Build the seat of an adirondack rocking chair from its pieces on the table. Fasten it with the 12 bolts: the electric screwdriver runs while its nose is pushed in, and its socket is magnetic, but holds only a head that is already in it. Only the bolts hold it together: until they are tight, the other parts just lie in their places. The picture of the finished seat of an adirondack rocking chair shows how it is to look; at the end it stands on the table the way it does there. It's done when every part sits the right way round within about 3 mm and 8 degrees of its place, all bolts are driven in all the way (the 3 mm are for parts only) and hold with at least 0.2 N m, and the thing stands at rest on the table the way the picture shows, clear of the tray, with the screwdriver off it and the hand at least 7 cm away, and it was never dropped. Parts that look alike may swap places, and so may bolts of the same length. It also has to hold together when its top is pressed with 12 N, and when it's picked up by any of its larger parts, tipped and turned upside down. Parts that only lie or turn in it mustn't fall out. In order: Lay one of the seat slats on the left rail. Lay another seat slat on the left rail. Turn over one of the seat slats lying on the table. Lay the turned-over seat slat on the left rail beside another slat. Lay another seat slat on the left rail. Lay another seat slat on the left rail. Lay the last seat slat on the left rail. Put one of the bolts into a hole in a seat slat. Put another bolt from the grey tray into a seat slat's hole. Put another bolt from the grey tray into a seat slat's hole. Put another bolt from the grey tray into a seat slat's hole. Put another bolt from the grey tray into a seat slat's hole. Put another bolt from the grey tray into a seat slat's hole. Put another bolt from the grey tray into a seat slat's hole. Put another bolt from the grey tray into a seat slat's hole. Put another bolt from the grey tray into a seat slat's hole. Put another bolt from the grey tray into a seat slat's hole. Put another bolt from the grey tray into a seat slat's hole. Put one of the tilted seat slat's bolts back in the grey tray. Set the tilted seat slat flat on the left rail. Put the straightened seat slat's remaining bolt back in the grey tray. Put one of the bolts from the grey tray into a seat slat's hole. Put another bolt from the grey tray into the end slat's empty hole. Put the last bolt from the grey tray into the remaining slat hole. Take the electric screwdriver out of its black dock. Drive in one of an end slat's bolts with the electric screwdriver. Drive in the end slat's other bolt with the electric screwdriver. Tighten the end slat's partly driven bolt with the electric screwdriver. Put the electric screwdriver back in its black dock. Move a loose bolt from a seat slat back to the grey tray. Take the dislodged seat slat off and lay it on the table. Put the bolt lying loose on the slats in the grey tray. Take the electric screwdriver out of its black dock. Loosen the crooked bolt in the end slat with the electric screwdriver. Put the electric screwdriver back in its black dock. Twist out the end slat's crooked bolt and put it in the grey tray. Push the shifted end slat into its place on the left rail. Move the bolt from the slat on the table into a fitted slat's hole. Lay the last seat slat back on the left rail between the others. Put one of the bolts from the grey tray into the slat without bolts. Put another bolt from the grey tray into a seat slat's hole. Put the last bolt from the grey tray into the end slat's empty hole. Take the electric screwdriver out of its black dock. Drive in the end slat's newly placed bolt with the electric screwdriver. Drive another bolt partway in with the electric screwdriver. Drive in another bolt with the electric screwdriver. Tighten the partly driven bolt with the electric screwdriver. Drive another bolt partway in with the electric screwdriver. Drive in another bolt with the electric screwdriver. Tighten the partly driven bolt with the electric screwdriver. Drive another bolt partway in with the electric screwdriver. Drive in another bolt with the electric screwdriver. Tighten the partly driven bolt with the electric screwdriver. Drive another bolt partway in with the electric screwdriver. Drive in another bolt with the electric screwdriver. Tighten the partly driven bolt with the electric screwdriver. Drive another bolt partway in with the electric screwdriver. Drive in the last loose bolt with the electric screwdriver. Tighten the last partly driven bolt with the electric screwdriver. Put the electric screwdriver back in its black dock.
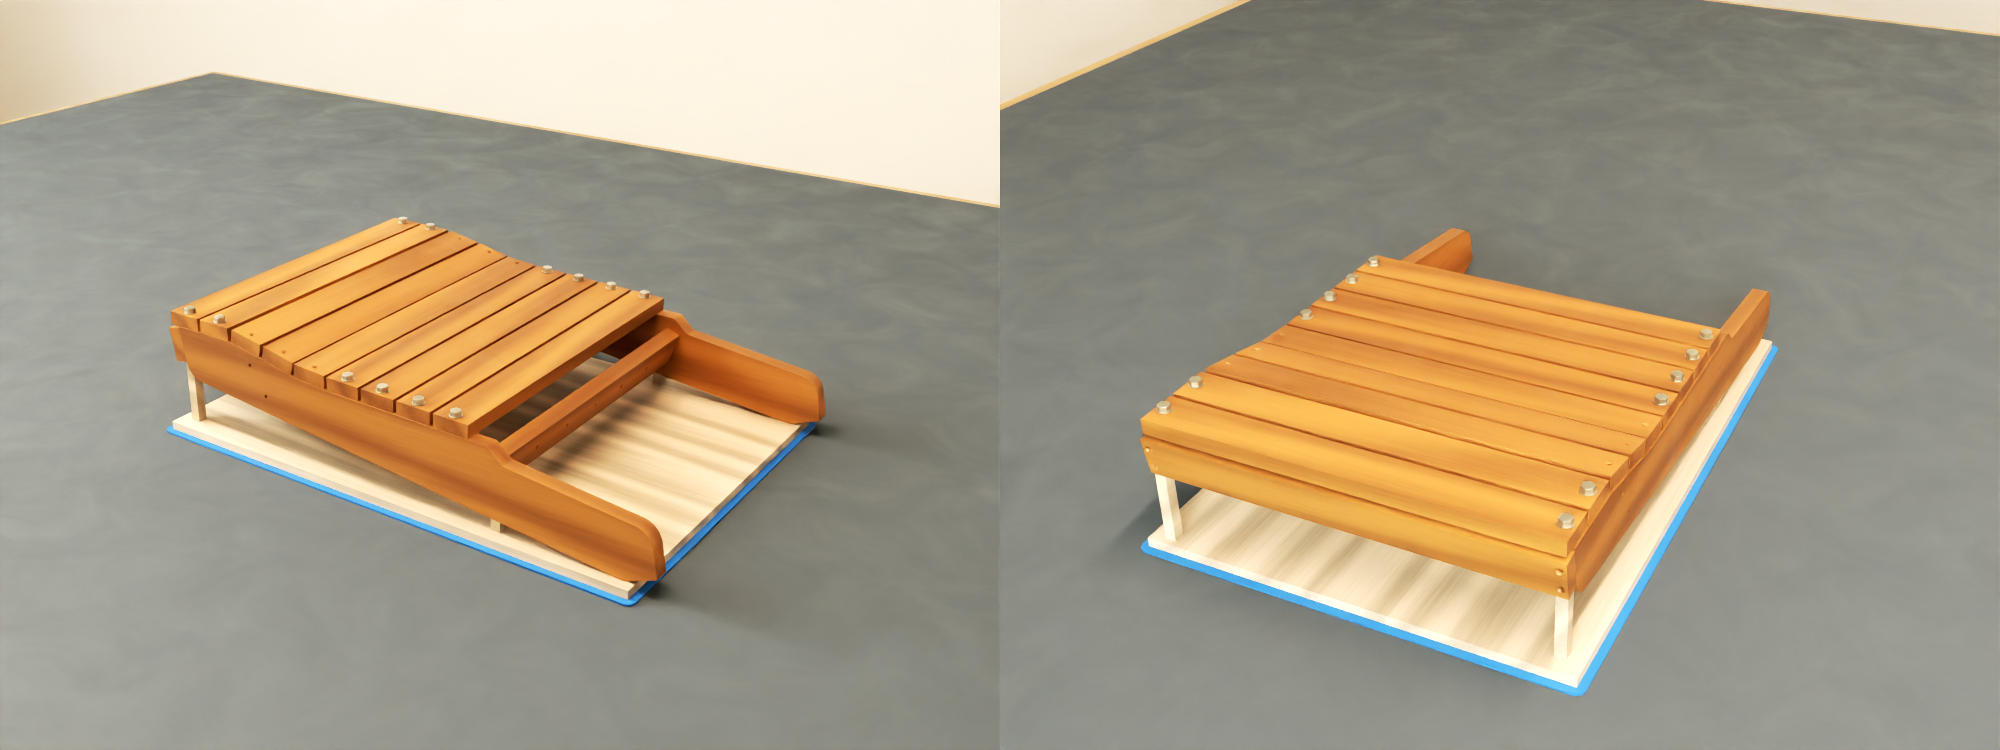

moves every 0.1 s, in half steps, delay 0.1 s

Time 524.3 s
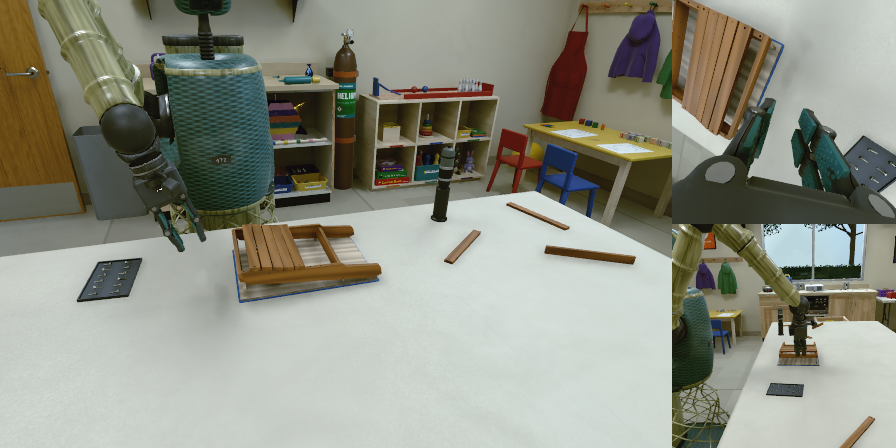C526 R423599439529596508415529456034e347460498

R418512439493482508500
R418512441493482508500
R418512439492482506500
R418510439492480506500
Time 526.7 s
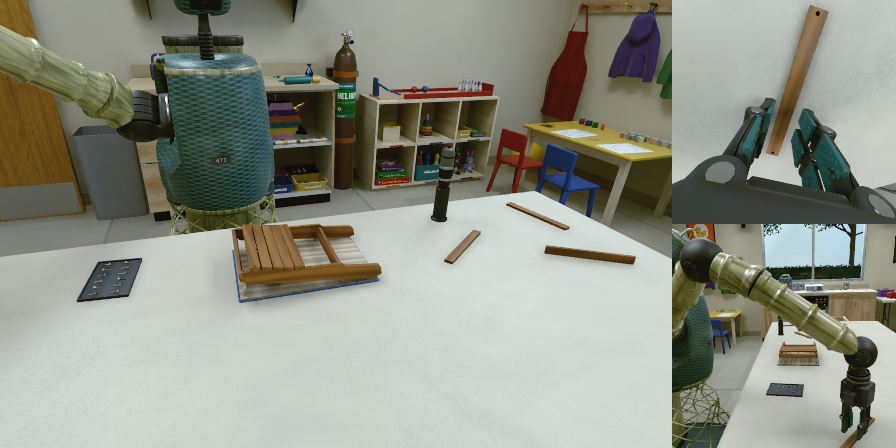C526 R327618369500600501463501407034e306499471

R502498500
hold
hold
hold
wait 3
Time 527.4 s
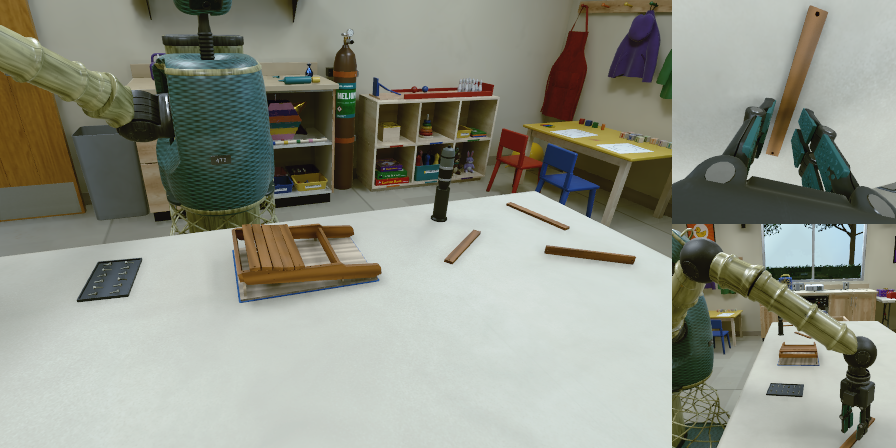C526 R327618369500600500463500407034e307499471

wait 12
R500492502
R502474502e495492508
R506458500502500504500
R520452493505500516500
R535460486510500525500
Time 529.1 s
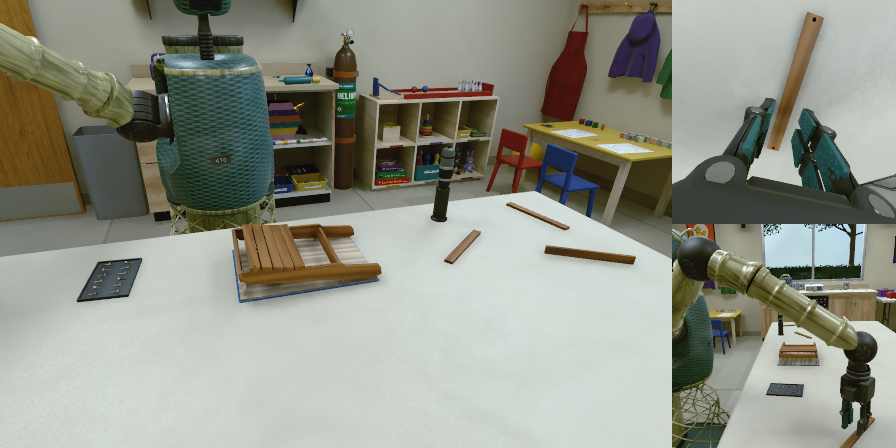C526 R327613369499600501463500407034e307497472

R547476483514500533500
R549490481514500537500
R551500479514500537500
R553504479514500535500
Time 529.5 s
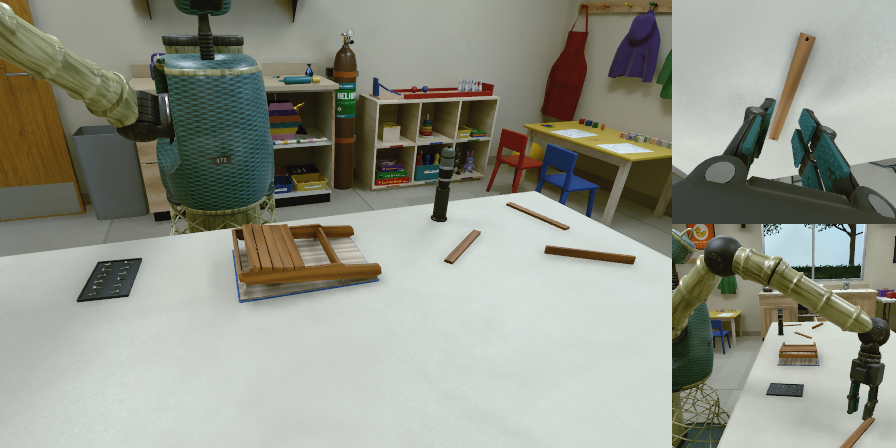C526 R335607366481598508463500407034e329496465

R553506481514500537500
R551510481514498537500
R549520481514498535500
R541530483512500531500
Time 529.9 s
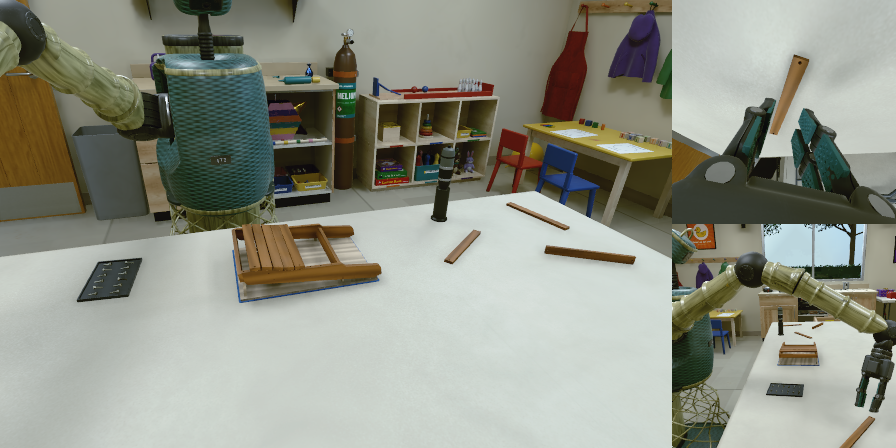C526 R347608361453586519463500407034e354507457

R525540490507500522500
R512538495
R502520500
hold
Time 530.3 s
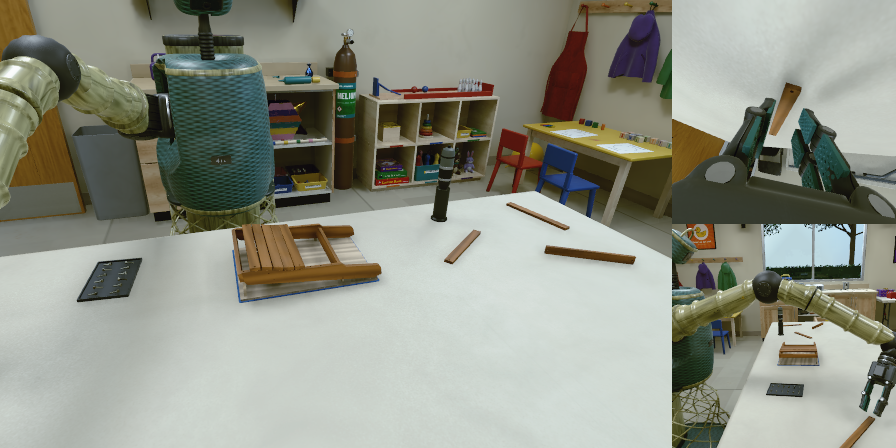C526 R353615358440576524463500407034e367521452

hold
hold
hold
hold
hold
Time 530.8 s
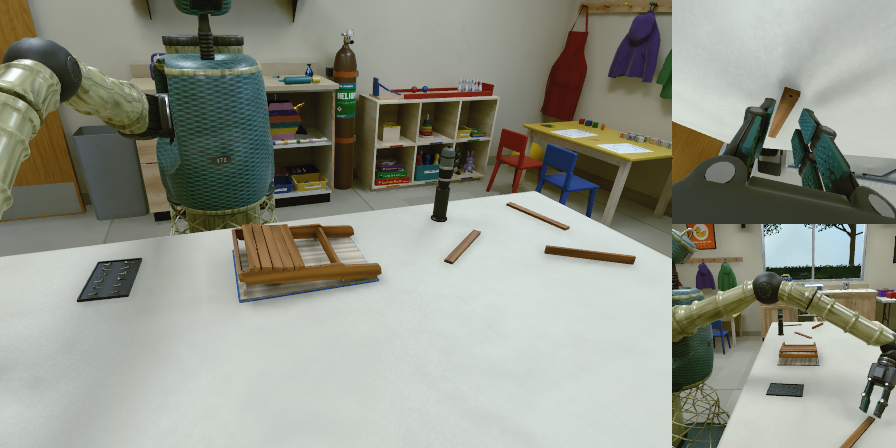C526 R353616358440577524463500407034e367522452

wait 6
R500500502
R502504502
R502506502
R502508502
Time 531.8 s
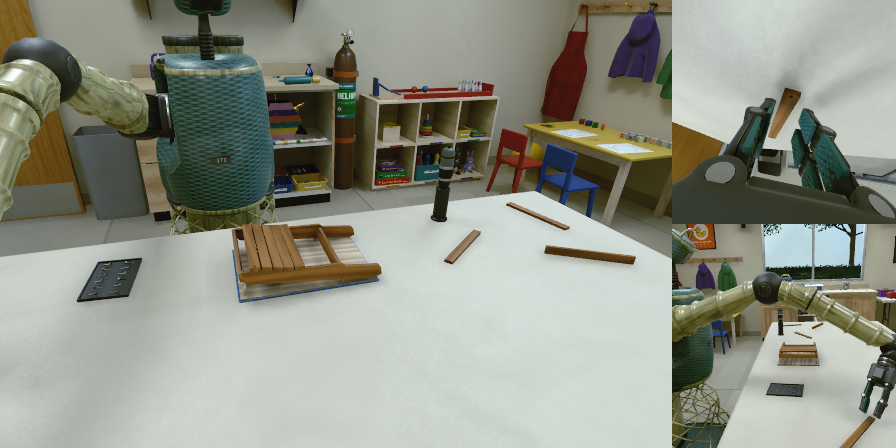C526 R353617358440577524463500407034e367522452

R500508500
R500508500
R500508500
R502506500
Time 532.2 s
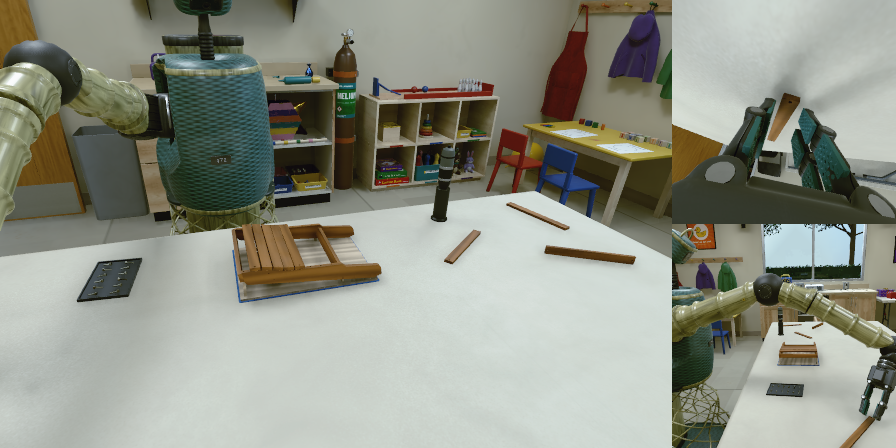C526 R353619358440577524463500407034e367523451

R502506502
R502506502
R500508502
R500508500
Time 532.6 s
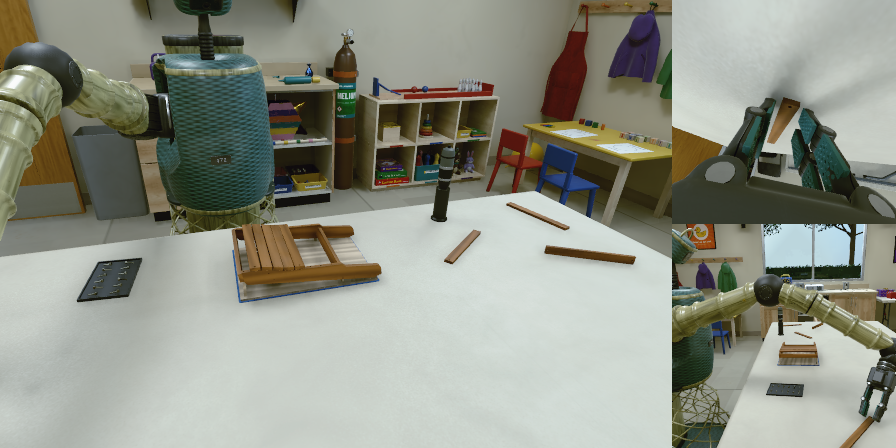C526 R353620358440577524463500407034e368524451

R500500500
hold
hold
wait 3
R500500500500500500486
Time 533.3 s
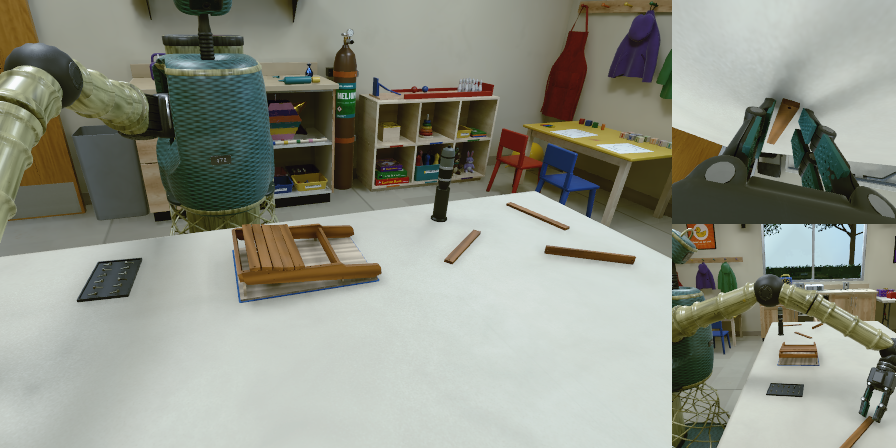C526 R353621358440577524463500407034e368524451

hold
hold
hold
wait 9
R500488502
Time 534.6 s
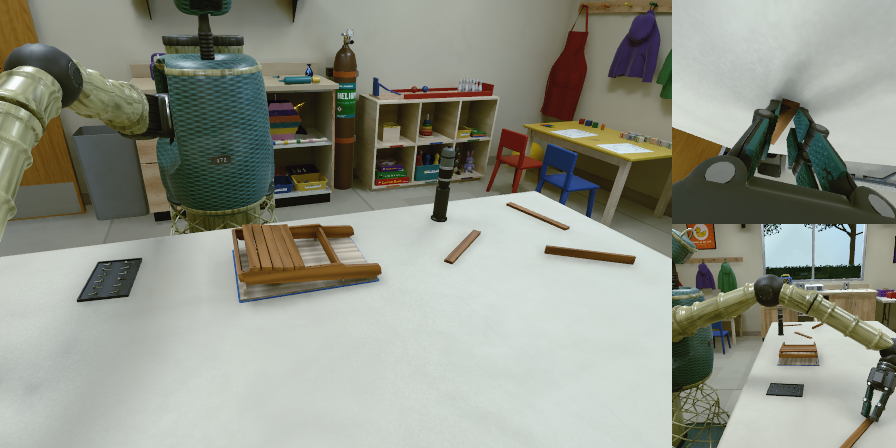C526 R353621358440577524463500407021e368524451

R498470502
R494446502
R488424505
R479410511
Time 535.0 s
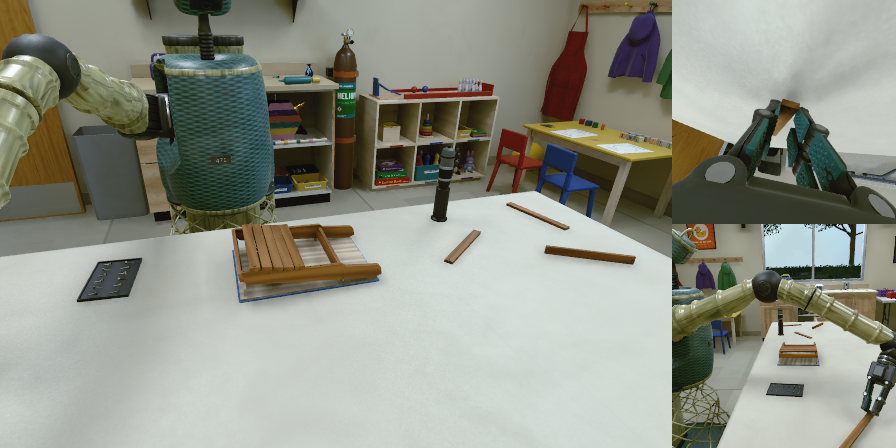C526 R352613358440577524463500407021e367520452

R469404516
R457406519
R449414521
R451416519
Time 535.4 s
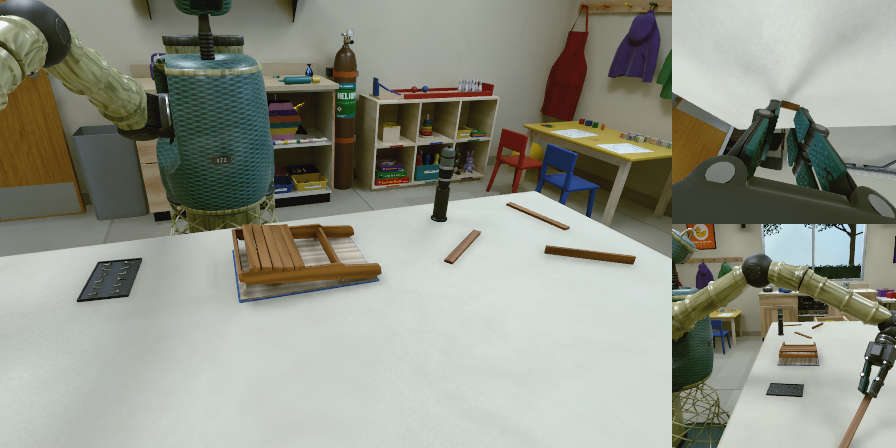C526 R345593362440577524463500407021e363506458

R465414514e472452526
R479422509
R488440507
R494466502
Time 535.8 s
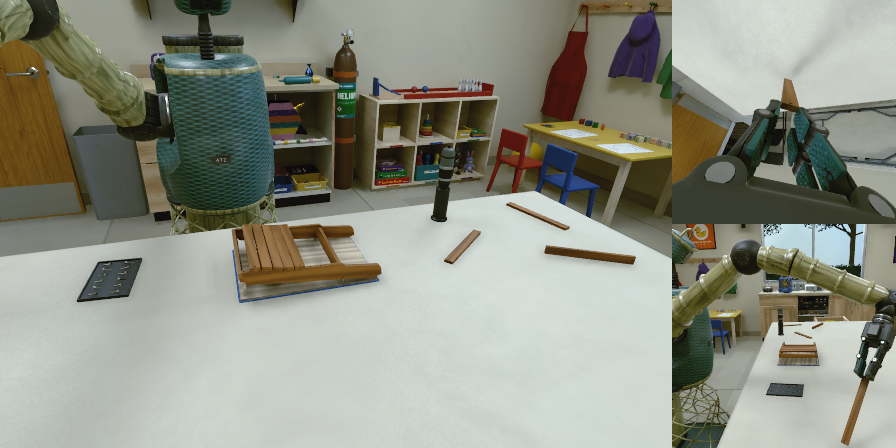C526 R338576365441577524463500407021e357495464

R498486500
hold
hold
hold
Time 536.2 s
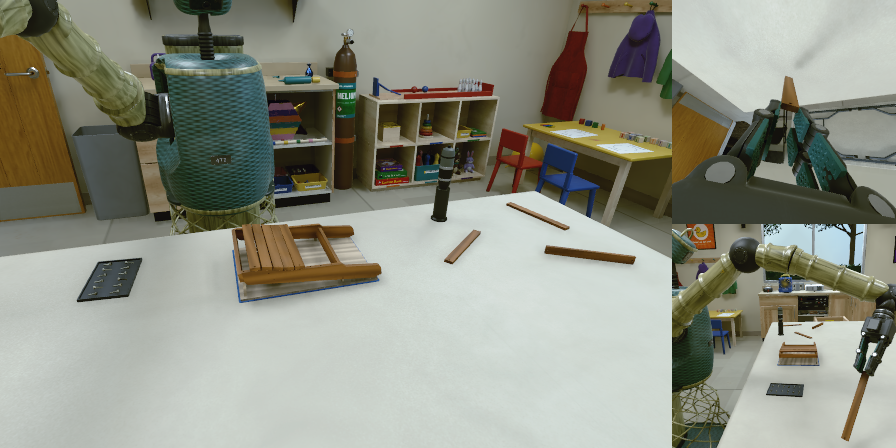C526 R337573365440577524463500407021e356494465

hold
hold
hold
hold
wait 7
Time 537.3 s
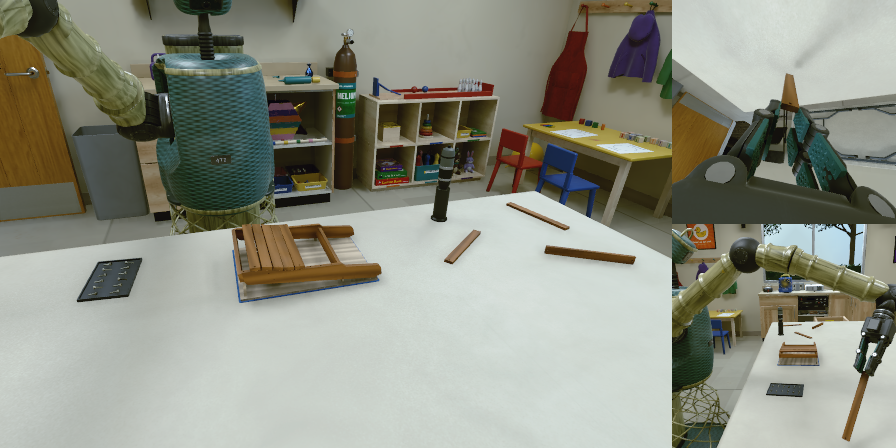C526 R337573365440577524463500407021e356494465

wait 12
R500498500500500498500
R498500500495500486500
R494500502488500473500
R490500505486500467500
R492500504486500465500
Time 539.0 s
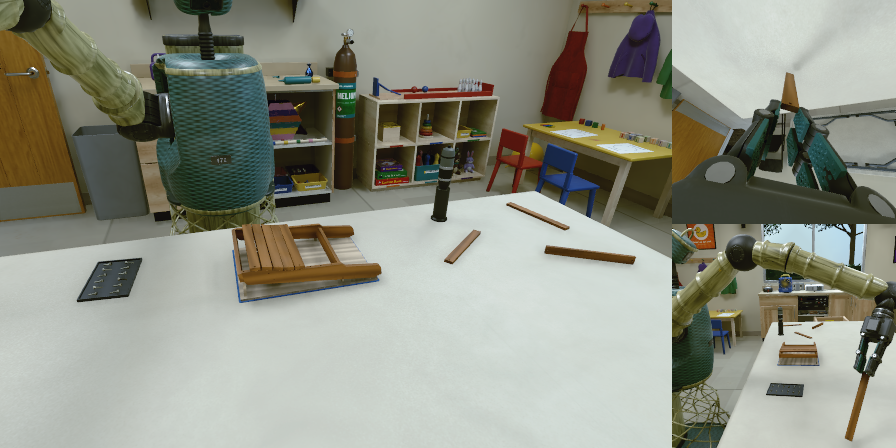C526 R337574365448583521463500407021e351491467

R496498502486500465500
R494494504486500463500
R492494504486500463500
R494498504486500463500
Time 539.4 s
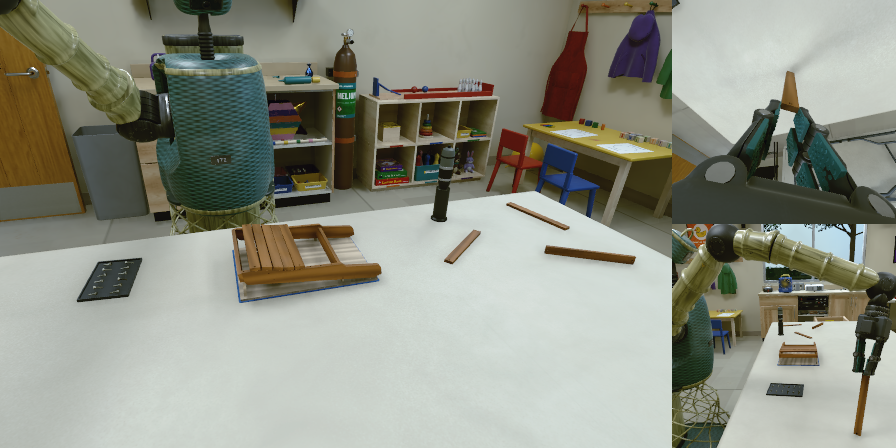C526 R335574365468594513463500407021e334484473

R496504502486500465500
R496508502486500465500
R496514502486500465500
R496520502486500465500
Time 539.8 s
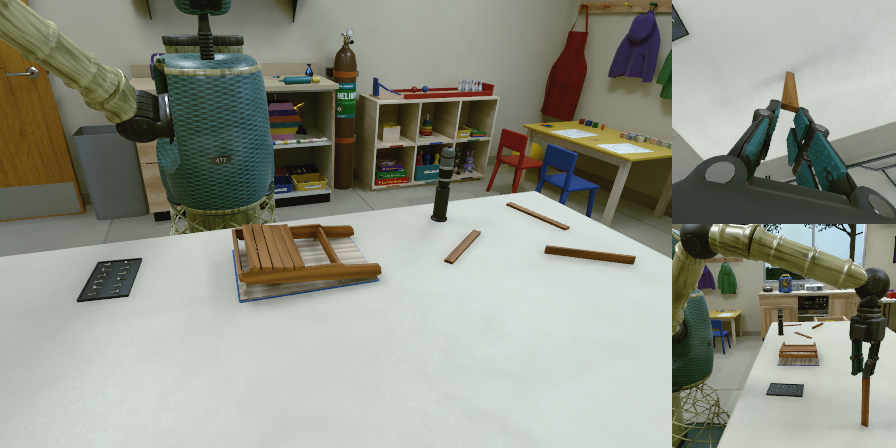C526 R334574366494600502463500407021e316483479

R498528502486500463500
R494530502488500467500e403540520
R486526505493500478500
R479522509
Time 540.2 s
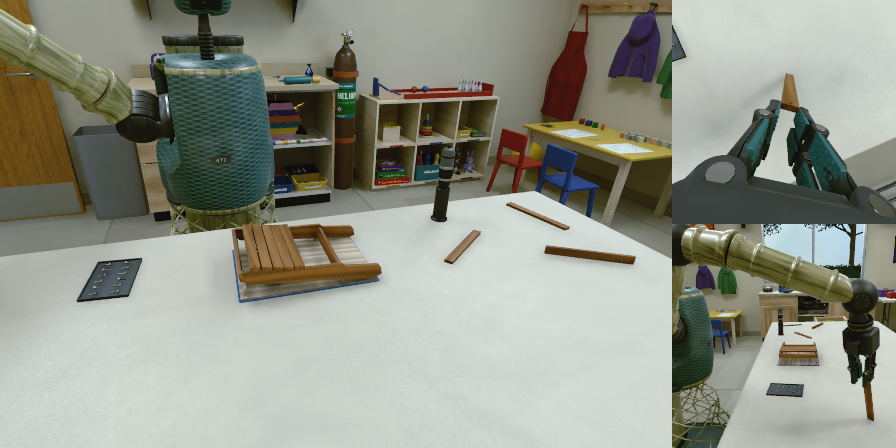C526 R333580366522597491463500407021e296489484

R471520514
R461528518
R445544523
R437556526500500502500
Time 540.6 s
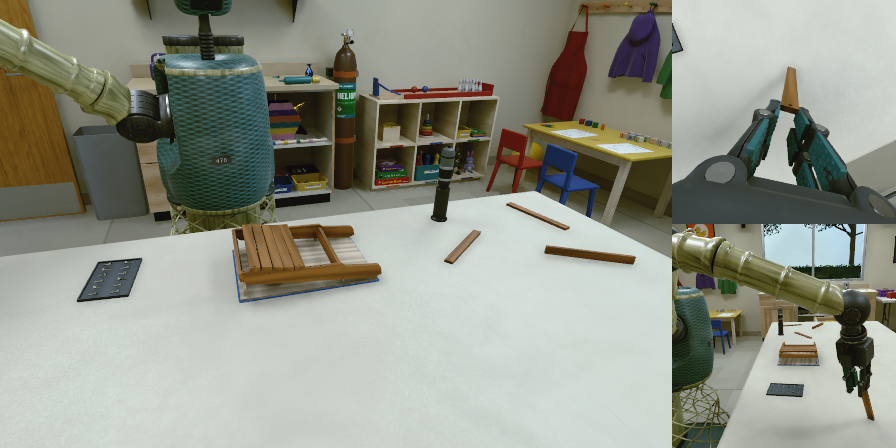C526 R328584368526596490463500407021e288492487

R441566526505500514500
R449566519510500525500
R459570517514500533500
R469574516514500535500
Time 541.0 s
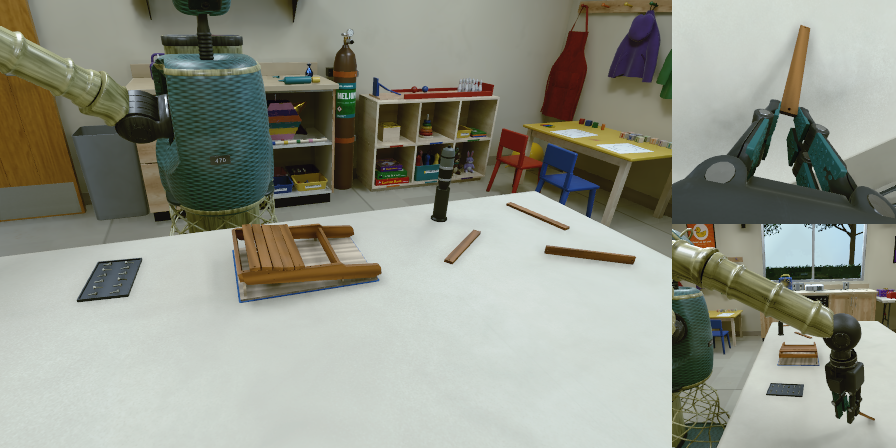C526 R313599374518598493463500407021e285493487

R477578511512500535500
R480580507512500531500
R488566505507500522500
R496544502
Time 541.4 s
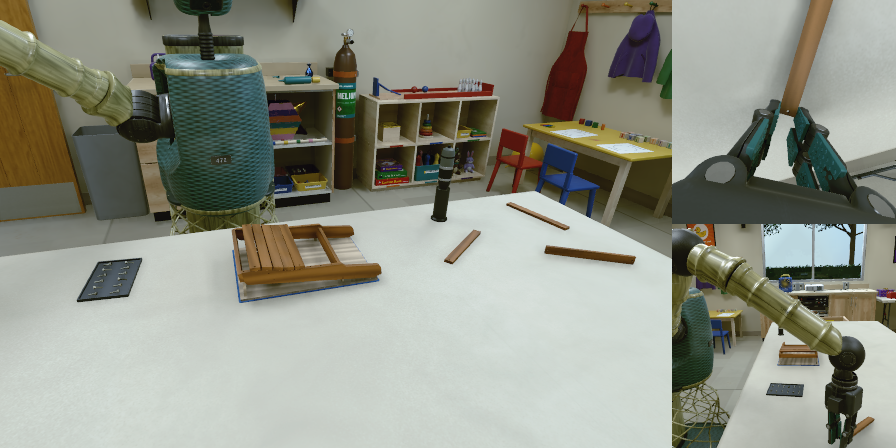C526 R307615376494600503463501407021e300494477

R500522504500500502500
R500512504
R502506500
hold
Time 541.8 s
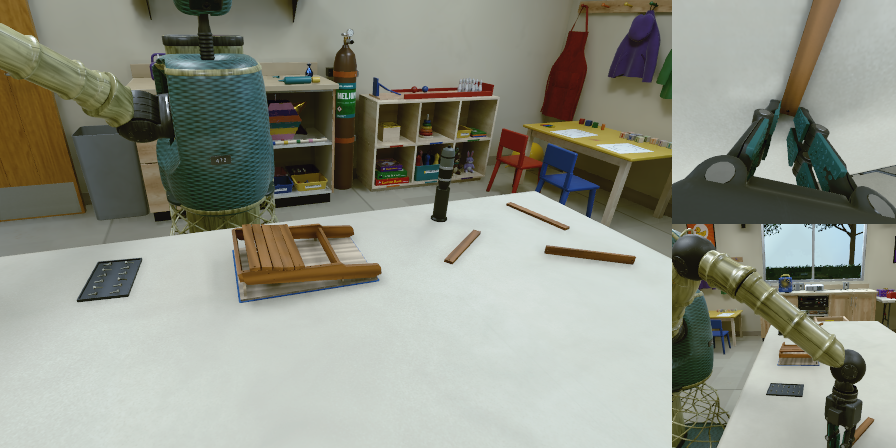C526 R307622377490599504463500407021e303497474

hold
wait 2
R500500500500500500513
hold
hold
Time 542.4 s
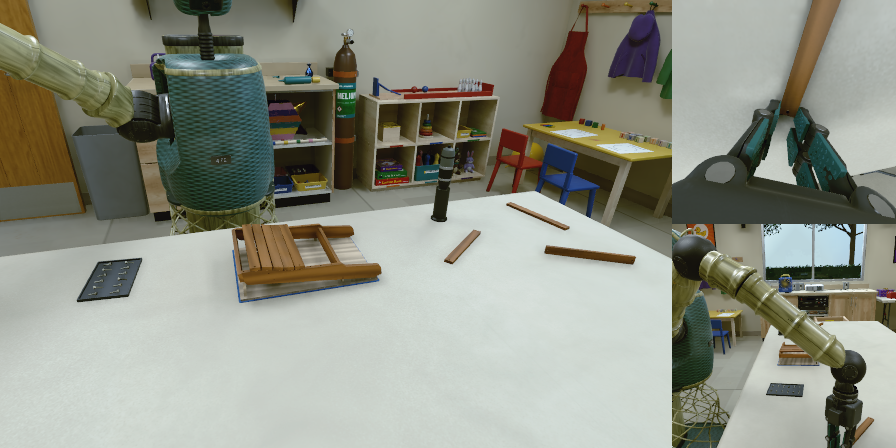C526 R307622377490599504463500407021e303497473

hold
R502498502
hold
hold
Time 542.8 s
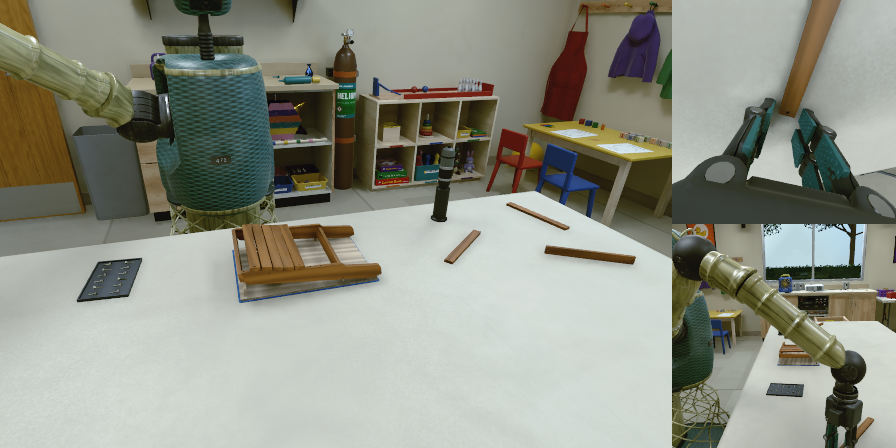C526 R307623377490599504463500407034e303497473

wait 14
R508498498
R525496490498500496500e500504496
R547496483496500492500
R563496476495500488500
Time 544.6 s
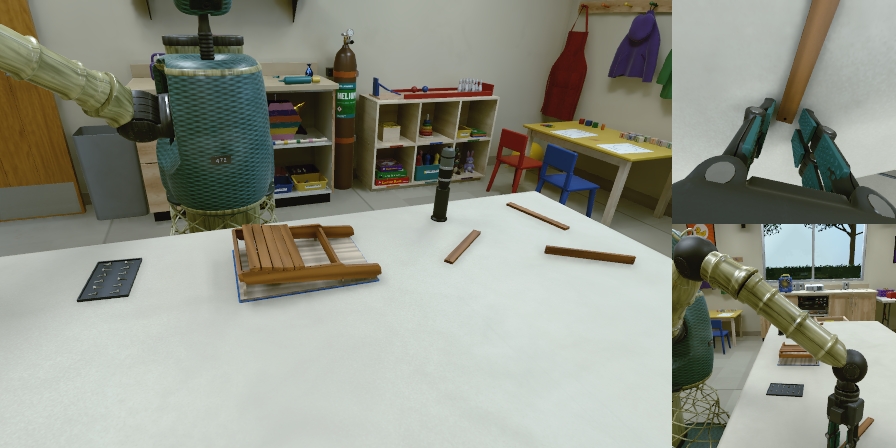C526 R310622375492600503463500407034e304497473

R565498474495500488500
R555500479495500490500
R537500486
R524500493
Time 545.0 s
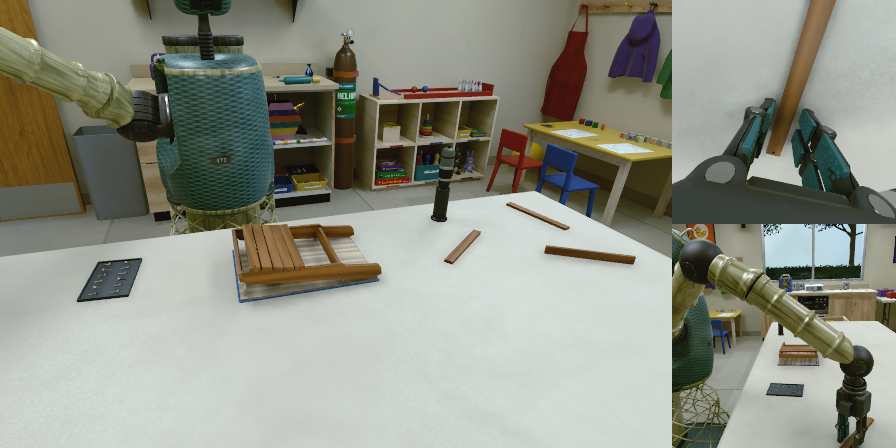C526 R322622371499600501463500407034e306499471

R514502497
R508500498
R506500500
hold
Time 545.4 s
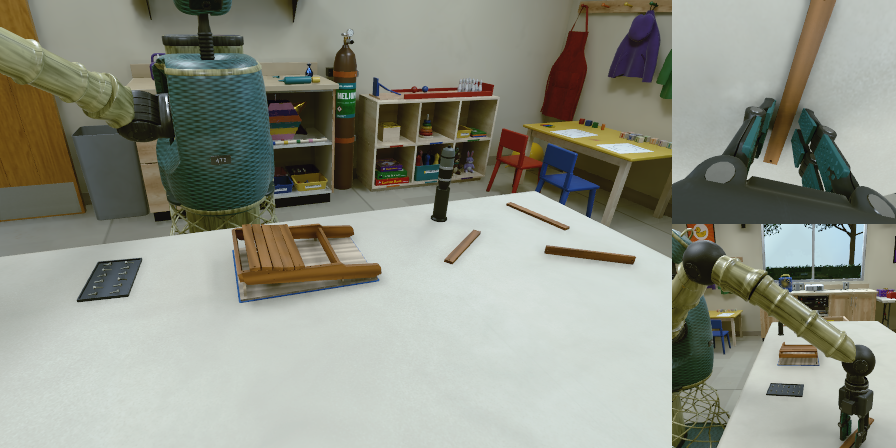C526 R325623369499600500463500407034e308500469

hold
R500498500500500500483
hold
hold
